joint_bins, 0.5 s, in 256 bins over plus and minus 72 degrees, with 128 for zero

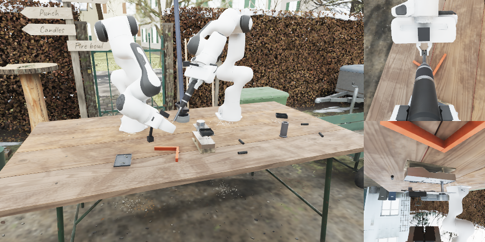R joints -40 17 41 135 50 61 39, 504 -219 166, -21 80 -56, -96 -26 0, 2. L joints 43 -2 3 127 34 28 -56, 468 -90 353, 15 -54 -83, -97 -24 -1, 33. Camera 1521 -467 575, -90 27 -34, 29 96 0

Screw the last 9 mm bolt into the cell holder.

128 128 128 128 128 128 128 0 128 130 128 129 131 125 125 73
